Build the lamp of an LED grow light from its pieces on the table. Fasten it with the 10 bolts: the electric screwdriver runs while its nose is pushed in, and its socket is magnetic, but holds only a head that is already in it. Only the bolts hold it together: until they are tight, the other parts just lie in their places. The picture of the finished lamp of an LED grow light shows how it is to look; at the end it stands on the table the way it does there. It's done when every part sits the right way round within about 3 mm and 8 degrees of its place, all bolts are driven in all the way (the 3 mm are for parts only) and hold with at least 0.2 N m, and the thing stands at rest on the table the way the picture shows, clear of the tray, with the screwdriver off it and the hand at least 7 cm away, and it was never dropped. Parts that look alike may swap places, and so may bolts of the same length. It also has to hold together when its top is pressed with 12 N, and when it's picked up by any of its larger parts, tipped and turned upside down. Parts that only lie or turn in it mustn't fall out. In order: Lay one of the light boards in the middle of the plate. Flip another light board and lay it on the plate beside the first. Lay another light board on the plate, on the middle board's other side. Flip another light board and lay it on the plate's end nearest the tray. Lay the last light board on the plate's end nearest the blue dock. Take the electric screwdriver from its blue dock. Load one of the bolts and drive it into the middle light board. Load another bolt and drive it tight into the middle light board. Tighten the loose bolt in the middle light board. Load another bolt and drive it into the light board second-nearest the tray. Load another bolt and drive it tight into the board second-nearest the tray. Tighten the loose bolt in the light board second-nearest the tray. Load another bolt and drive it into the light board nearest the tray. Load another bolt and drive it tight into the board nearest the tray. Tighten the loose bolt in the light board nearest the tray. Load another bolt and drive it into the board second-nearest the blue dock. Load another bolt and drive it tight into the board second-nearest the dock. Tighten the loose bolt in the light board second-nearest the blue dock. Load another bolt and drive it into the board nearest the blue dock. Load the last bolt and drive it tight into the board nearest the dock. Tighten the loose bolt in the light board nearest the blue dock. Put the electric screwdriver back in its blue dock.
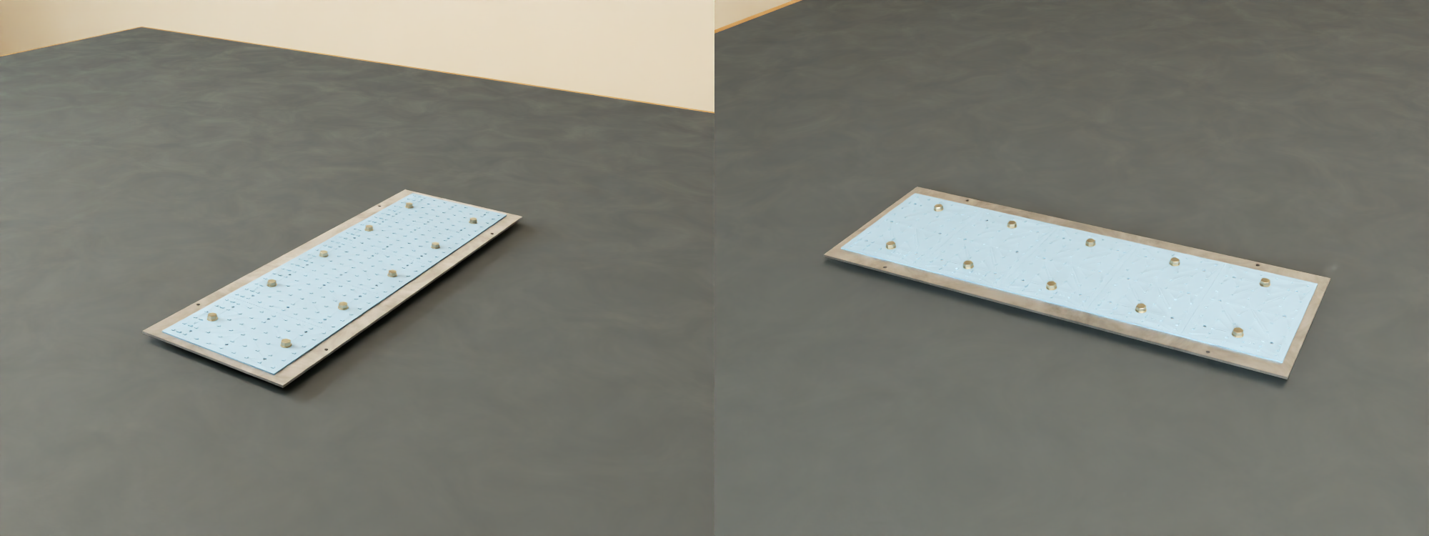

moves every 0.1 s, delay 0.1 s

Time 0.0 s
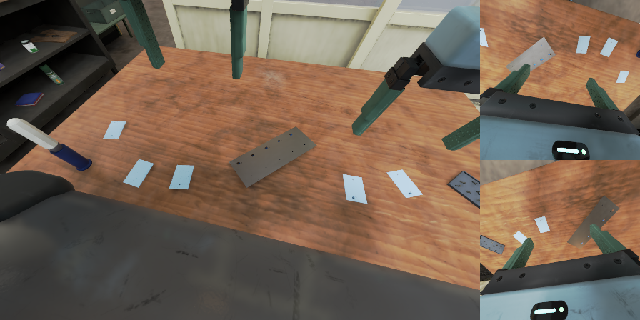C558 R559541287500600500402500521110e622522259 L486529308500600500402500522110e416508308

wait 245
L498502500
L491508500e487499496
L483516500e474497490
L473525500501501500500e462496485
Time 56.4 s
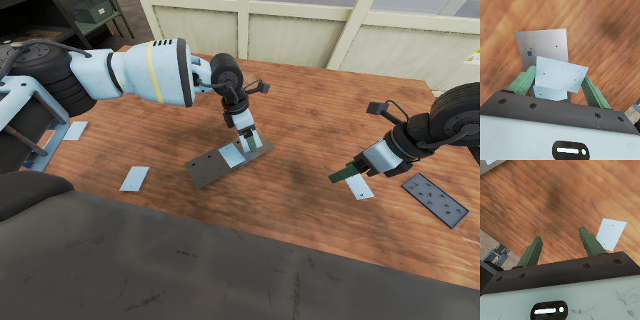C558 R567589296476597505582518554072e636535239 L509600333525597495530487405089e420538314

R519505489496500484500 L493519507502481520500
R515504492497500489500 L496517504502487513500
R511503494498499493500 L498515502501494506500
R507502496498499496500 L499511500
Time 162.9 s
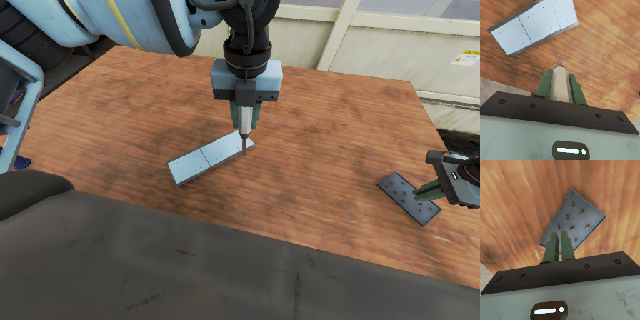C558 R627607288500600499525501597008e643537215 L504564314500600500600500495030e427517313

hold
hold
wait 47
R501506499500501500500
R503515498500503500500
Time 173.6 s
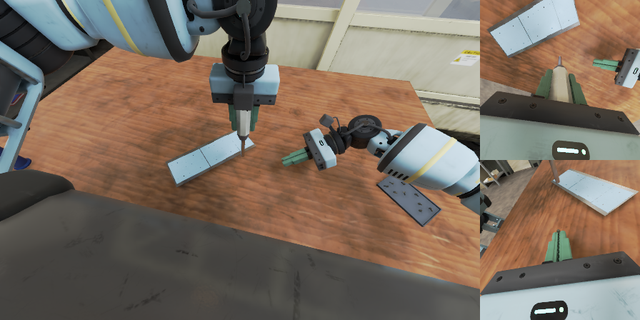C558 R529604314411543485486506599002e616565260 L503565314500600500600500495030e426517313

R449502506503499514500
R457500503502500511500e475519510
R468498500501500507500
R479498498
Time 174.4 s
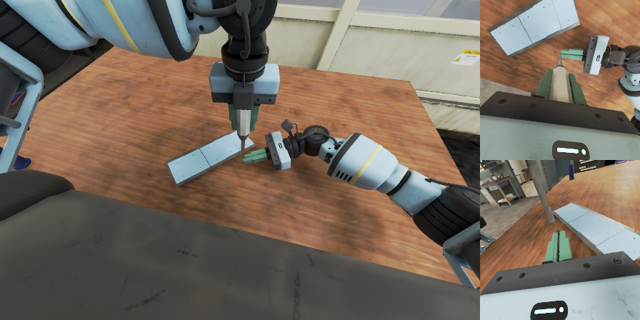C558 R504604315404524484484500599002e603574265 L503565314500600500600500495030e426517313

hold
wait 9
R499498500
R499493498
R498488496e504499498
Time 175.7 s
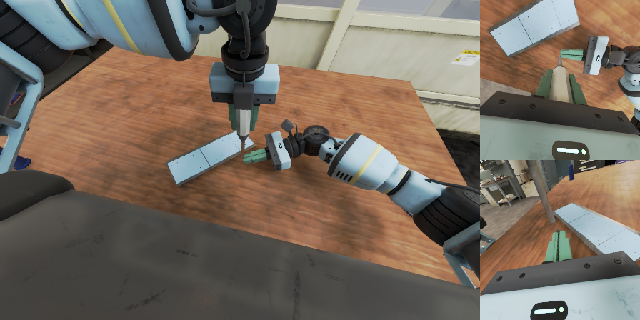C558 R504603315404524484484500599002e603574265 L503565314500600500600500495030e426517313

R499488496
R500493498
hold
hold
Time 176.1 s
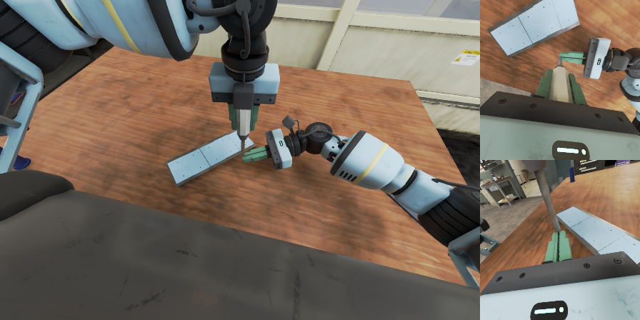C558 R503599314404524484484500599002e605573265 L503565314500600500600500495030e426517313

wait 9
R500498500
R500493500e500501499
R500490500
R500491500
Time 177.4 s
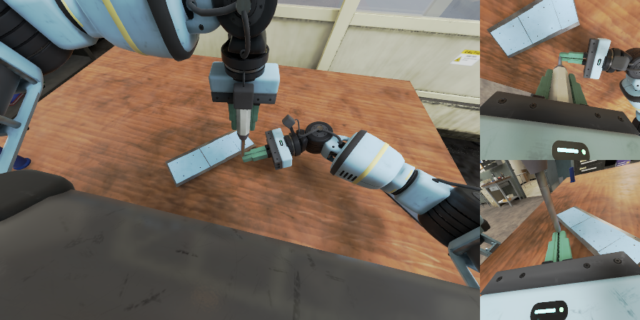C558 R503598314404525484484500599002e605573265 L503565314500600500600500495030e426517313

hold
hold
hold
hold
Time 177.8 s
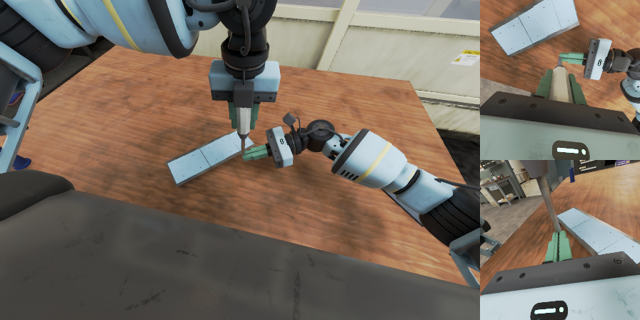C558 R503597314405525484484500599002e605573265 L503564314500600500600500495030e426517313

hold
hold
hold
hold
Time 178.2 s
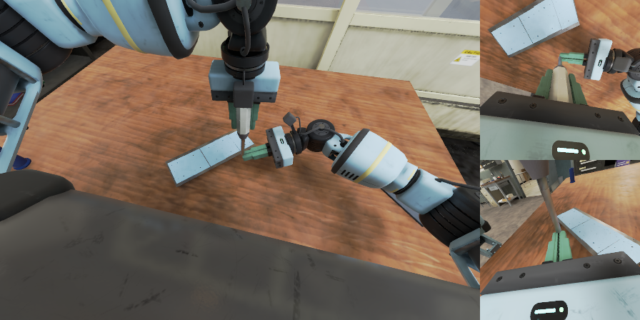C558 R503597314404525484484500599002e605573265 L503564314500600500600500495030e426517313

hold
hold
hold
hold
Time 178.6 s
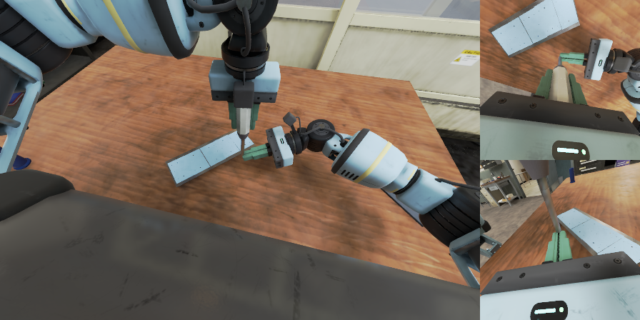C558 R503597314404525484484500599002e605573265 L503564314499600500600501495030e426517313

hold
hold
L500504500
L500503500
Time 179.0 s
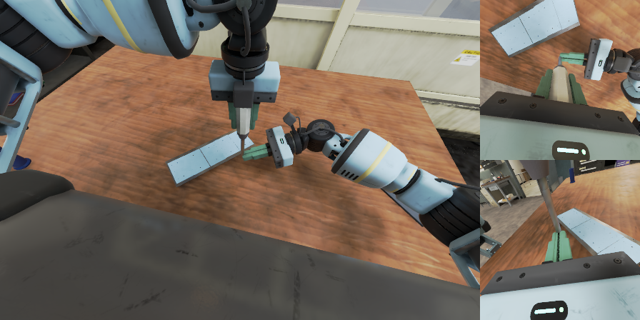C558 R503597314404525484484500599002e605573265 L503564314500600500600500495030e426517313

hold
hold
hold
R500498500
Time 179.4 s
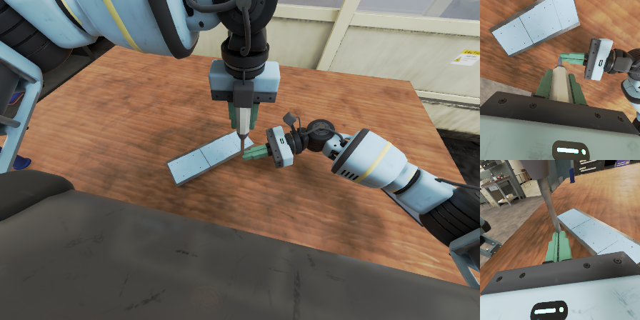C558 R503597314404525484484500599000e605573265 L503564314499600500600501495030e426517313

hold
hold
hold
L501503499
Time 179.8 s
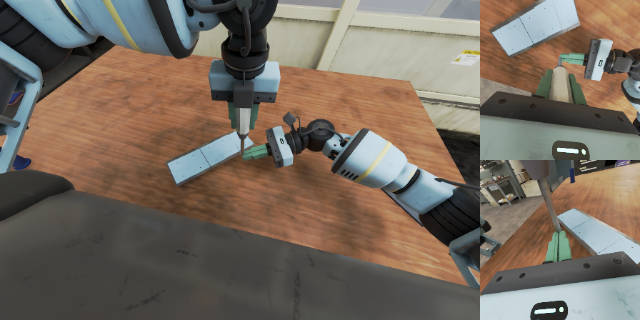C558 R503597314405525484483500599001e605573265 L503564314499600500600501495030e426517313

hold
hold
hold
hold
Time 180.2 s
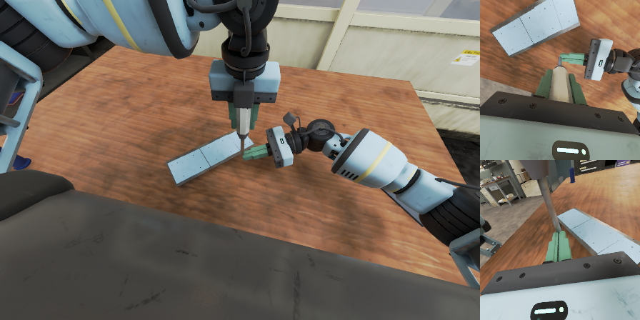C558 R503597314404525484484500599001e605573265 L503564314499600500600501495029e426517313

hold
L500504500
L501503499
hold
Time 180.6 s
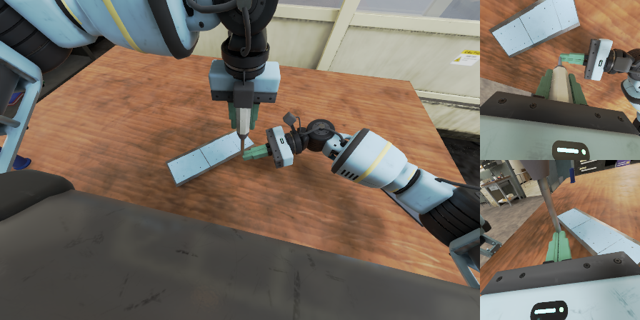C558 R503597314404525484484500599000e605573265 L503565314499600501600501495030e427517313

hold
hold
R499498500499500504500
R499498500499500508500e494517494
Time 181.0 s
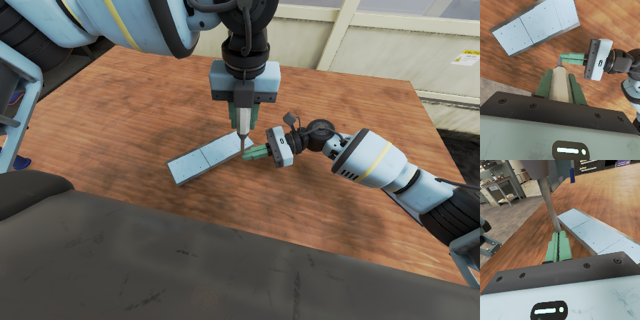C558 R503597314404524484484500599000e605574264 L503564314499600500600501495029e426517313

R499498500499500509500
R499498500499500507500 L501503499
hold
hold
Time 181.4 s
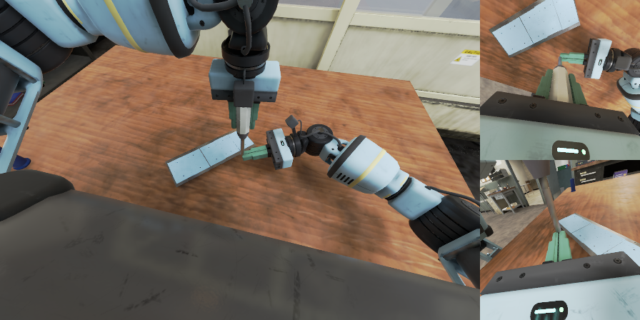C558 R503596314402515484484500599002e603579262 L503564314499600500600501495030e426517313

hold
hold
hold
hold
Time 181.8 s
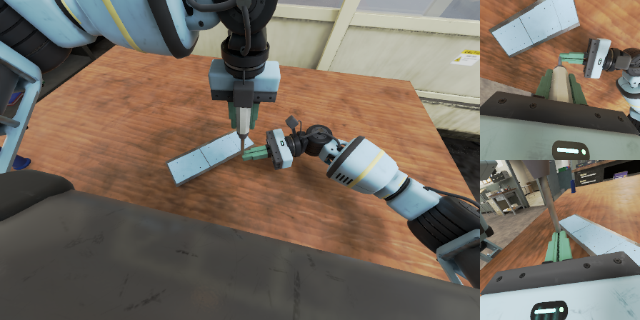C558 R503596314402515484484500599002e603579262 L503564314499600500600501495030e426517313

hold
hold
hold
hold
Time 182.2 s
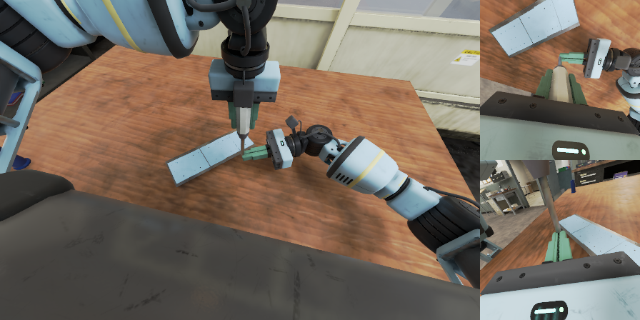C558 R503596314402515484484500599002e603579262 L503564314499600500600501496030e426517313

hold
hold
hold
hold
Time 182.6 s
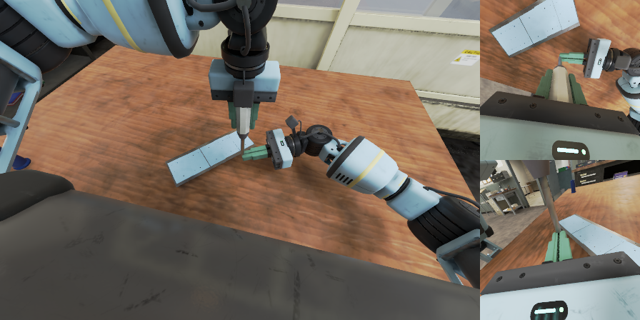C558 R503596314402515484484500599002e603579262 L503564314499600500600501496030e426517313

hold
hold
hold
hold
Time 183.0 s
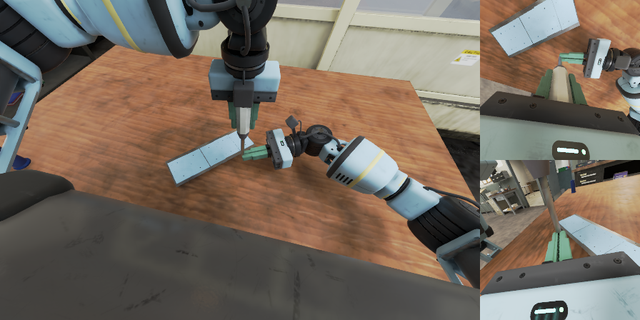C558 R503596314402515484484500599002e603579262 L503564314499600500600501495030e426517313

hold
hold
hold
hold
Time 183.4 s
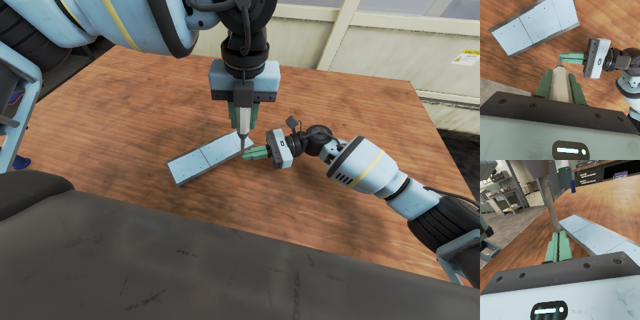C558 R503596314402515484484500599002e603579262 L503564314500600500600500495030e426517313

hold
hold
hold
hold
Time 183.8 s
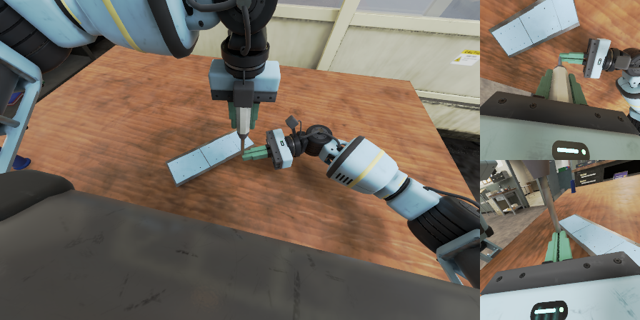C558 R503596314402515484484500599002e603579262 L503564314499600500600501496030e426517313

hold
hold
hold
hold
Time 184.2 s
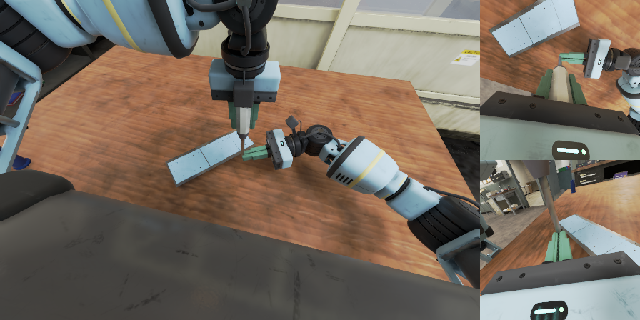C558 R503596314402515484484500599002e603579262 L503564314499600500600501495030e426517313

hold
hold
hold
hold
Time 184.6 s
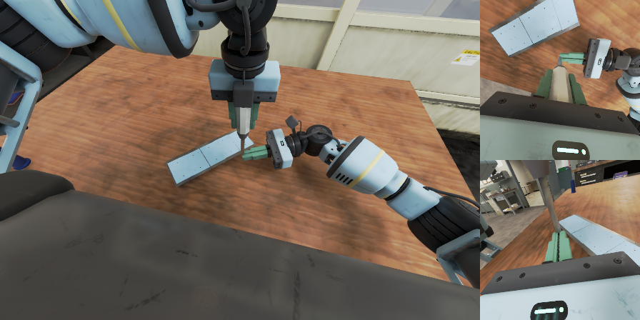C558 R503596314402515484484500599002e603579262 L503564314500600500600500495030e426517313

R499498500499499504500
R499498499499499507500e492514495
R499498499499500509500
R499499500499500508500
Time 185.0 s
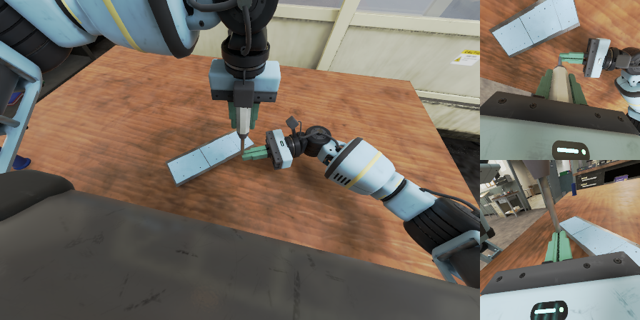C558 R503596314402510483483500599002e601581261 L503564314499600500600501495030e426517313

R499499500499500504500
hold
hold
R500498500
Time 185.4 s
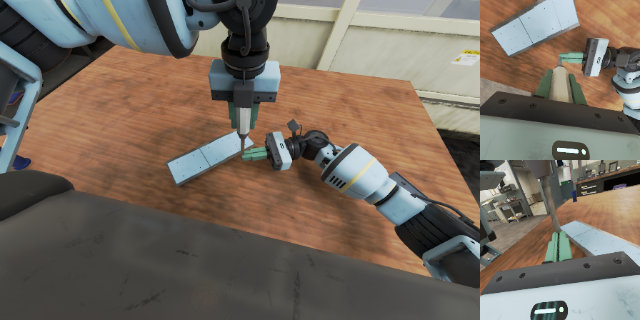C558 R502596314401504484484500599002e600584260 L503564314500600500600500495030e426517313

hold
hold
hold
hold
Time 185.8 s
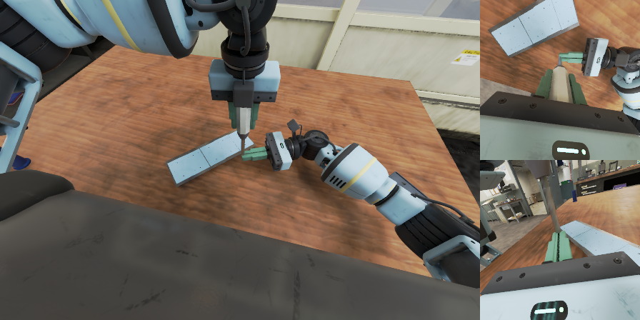C558 R502596314401504484484500599002e600584260 L503564314500600500600500495030e426517313

hold
hold
hold
hold
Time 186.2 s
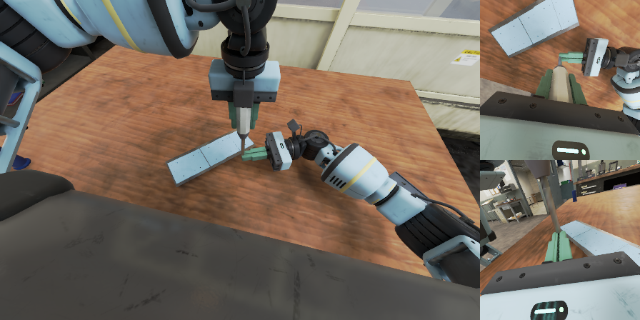C558 R502596314401504484484500599002e600584260 L503564314500600500600500495030e426517313

hold
hold
hold
R500499500500500501514
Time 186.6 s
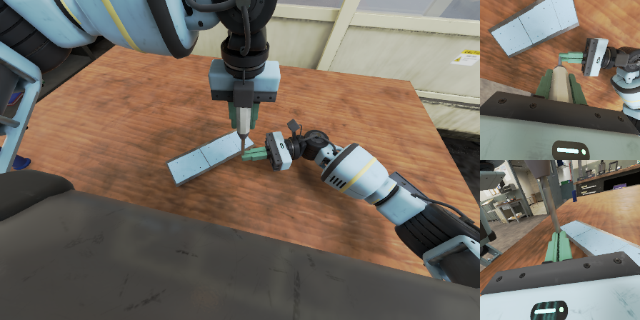C558 R502596314401504484484500599002e600584260 L503564314500600500600500495030e426517313

R500499500500500501513
hold
hold
R505503500 L500498500
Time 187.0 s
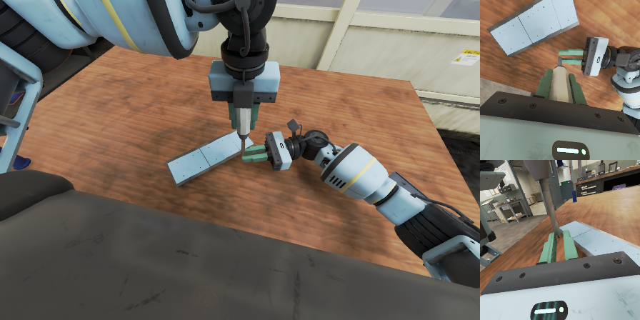C558 R502596314401504484484499599015e600584260 L503565314500600500600500495030e426517313

R512508501 L501493500
R522506501497500497500 L499489502
R533499501492501491500 L495486504
R541494500489501486500 L489488507
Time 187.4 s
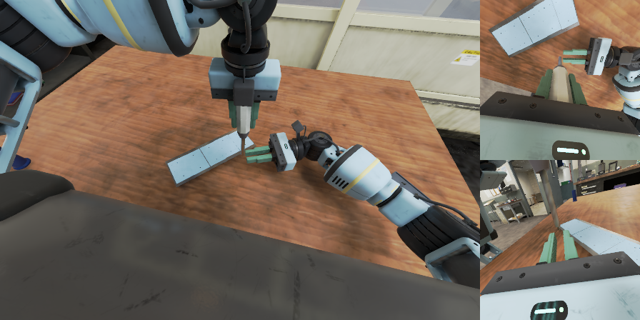C558 R509597315402506484484503599015e605581258 L503562315500600500600500495030e425516312

R544494497487502483500 L482494511
R545496495486503482500 L477500515
R547497494486504482500 L476504517
R547498492486505482500 L476507517
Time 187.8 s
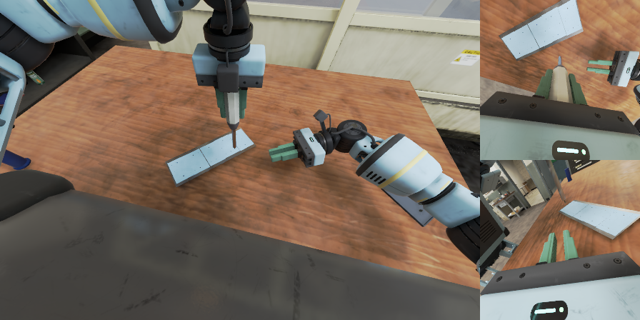C558 R529595314405528485492526596015e619568254 L495560320500600500600500495030e417517311

R548499491486506482500e526467485 L476509517
R548499490486507482494 L476510517
R548499490487508482500 L476512517
R547499490488509482500 L477515516
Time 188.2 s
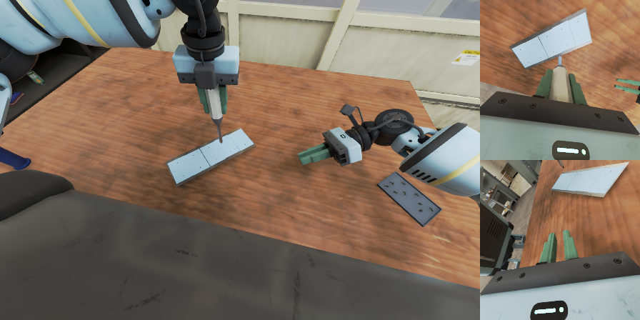C558 R550595310414549486511545589008e629555247 L484565328500600500600500495030e409521309

R548499489488510482500 L478517515
R548499488488511481500 L481518513e486507495
R547501488489512481500 L484517511
R547501489491512482500 L489516509500500500500
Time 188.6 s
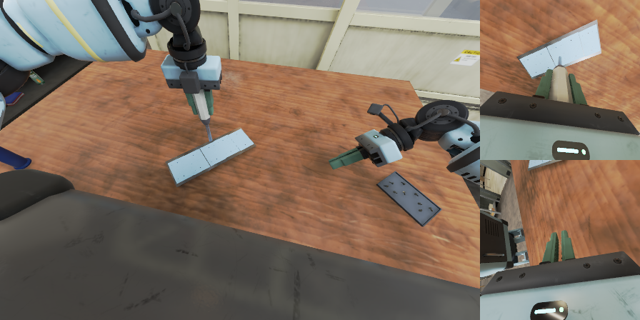C558 R571596306429569488539553576008e636547239 L475575334500600500600500495030e402527308

R548504488490513482500 L493517505
R549501489492515482500 L497510503
R548503487493515482500 L499508500
R547504487493516482500 L500506499
